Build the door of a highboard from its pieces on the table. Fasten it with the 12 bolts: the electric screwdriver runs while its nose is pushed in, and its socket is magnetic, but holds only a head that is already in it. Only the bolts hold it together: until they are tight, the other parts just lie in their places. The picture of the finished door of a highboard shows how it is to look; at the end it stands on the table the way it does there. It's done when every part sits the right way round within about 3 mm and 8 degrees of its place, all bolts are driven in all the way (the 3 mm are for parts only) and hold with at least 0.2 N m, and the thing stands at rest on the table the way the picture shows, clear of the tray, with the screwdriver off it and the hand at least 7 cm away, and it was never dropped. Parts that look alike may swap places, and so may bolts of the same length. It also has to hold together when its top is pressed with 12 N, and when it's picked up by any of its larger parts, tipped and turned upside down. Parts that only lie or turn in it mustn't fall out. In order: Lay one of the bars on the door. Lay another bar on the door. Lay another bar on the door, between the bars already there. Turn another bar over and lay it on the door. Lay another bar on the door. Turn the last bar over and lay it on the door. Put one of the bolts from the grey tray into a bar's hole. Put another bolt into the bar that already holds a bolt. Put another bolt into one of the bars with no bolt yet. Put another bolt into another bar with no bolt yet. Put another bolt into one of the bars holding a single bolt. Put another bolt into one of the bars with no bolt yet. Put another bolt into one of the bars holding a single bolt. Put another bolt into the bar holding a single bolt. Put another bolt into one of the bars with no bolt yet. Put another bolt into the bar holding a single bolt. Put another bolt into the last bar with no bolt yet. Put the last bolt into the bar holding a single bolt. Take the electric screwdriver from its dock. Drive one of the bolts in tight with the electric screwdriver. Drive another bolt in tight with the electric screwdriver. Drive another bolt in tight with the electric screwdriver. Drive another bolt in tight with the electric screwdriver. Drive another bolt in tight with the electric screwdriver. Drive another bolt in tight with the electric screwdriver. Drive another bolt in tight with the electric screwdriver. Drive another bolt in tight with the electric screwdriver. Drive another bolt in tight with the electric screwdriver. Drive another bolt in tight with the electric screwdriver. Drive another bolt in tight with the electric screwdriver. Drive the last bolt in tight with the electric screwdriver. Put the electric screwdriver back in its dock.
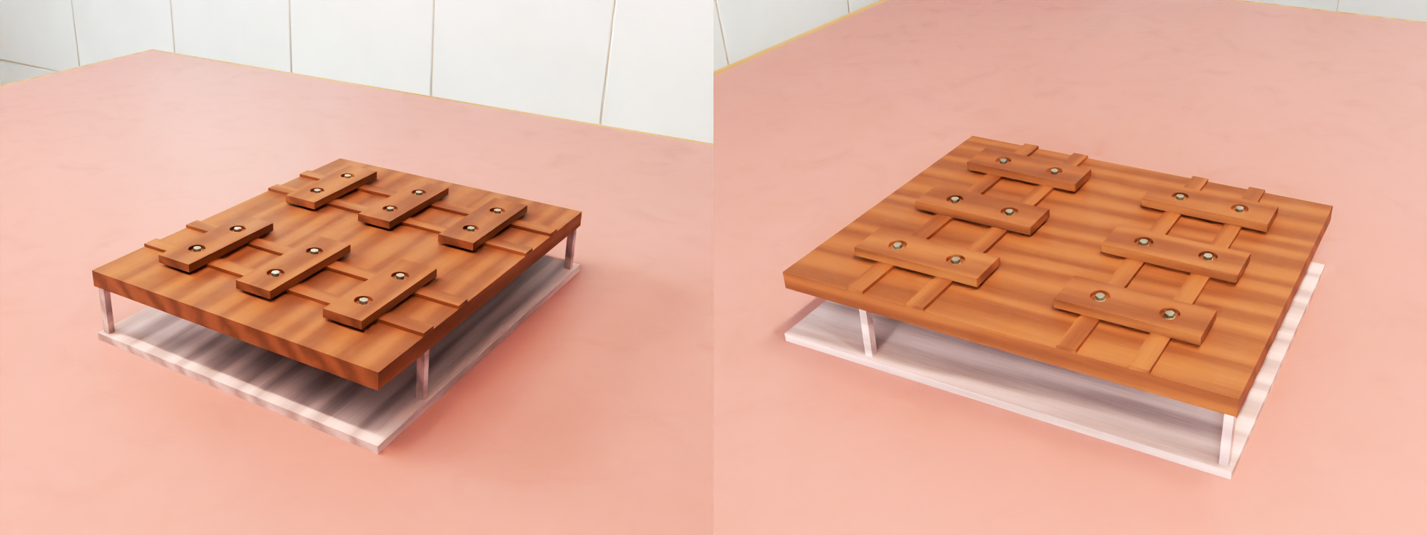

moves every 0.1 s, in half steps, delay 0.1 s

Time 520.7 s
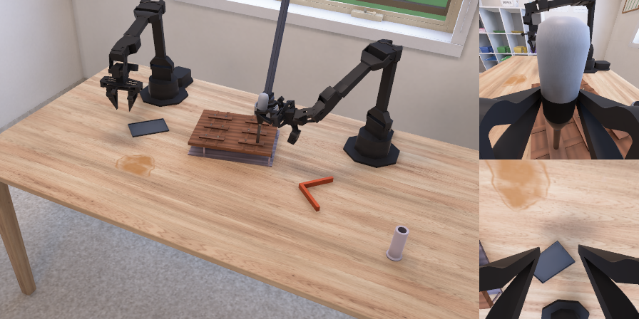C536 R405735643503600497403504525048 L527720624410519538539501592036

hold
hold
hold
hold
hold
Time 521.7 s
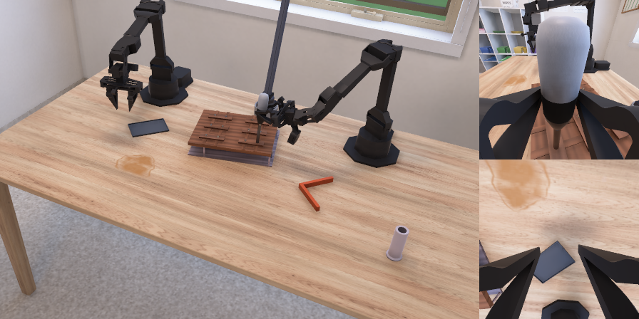C536 R405735643503600497403504525048 L527720624410519538539501592036

hold
hold
hold
hold
hold
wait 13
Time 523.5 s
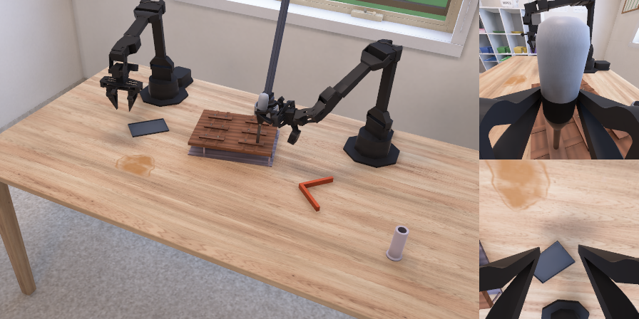C536 R405735643503600497403504525048 L527720624410519538539501592036

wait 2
L502502502498502498500
L496470499495500507500
L493446497495500513500
L495438497
L494434499
L490422502495500513500
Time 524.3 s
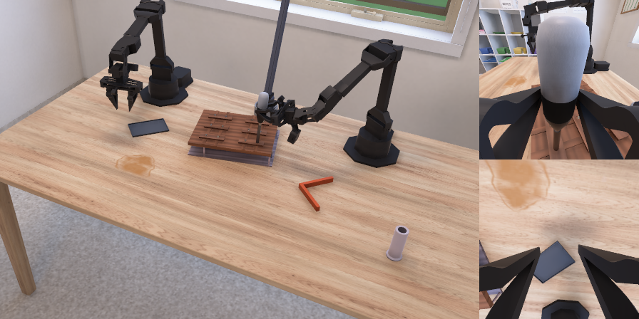C536 R405735643503600497403504525048 L527719624410519538539502592036

L479416505496500511500
L459426509497502507500
L442442517500504502500
L431450519500506500500
L432462519500506500500
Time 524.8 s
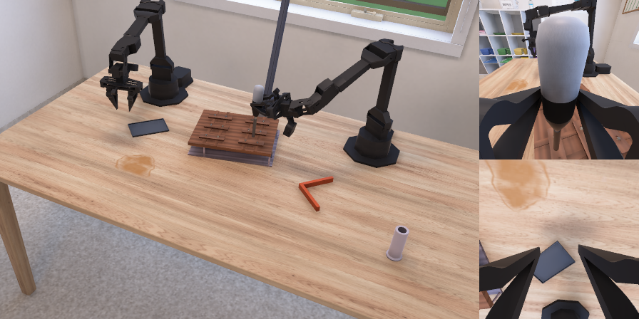C536 R405735643503600497403504525048 L521712625410520539540501592036

L442466517500504502500
L460474515500502502500
L480490513500502502500
L492496510
L497492507501500504500
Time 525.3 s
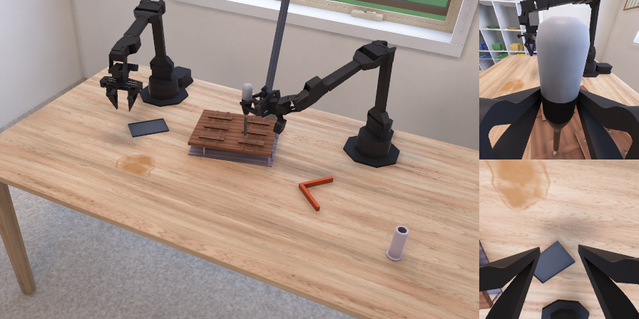C536 R405735643503600497403504525048 L513713628412523541542499591036

L499488504
hold
hold
L497480505
hold
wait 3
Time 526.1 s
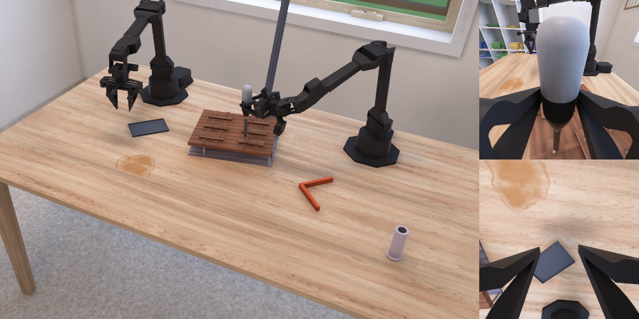C536 R405735643503600497403504525048 L513715627412524541542498591036

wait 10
L498482500
L503488493
L504494489
L505496487
L502492489
L498486498
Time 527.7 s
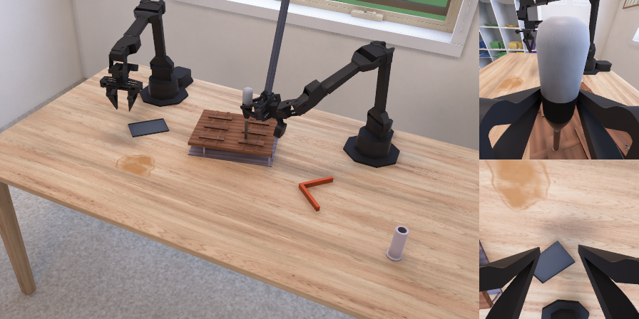C536 R405735643503600497403504525048 L514717627412524542543498590036

L498480498
L502480489
L503480485
hold
L498480492
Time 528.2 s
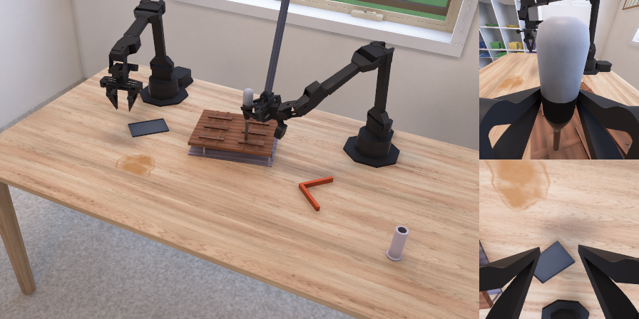C536 R405735643503600497403504525048 L514717626412523542542498591036

L491482506
L488482513
L491482514
L495482507
L501482494
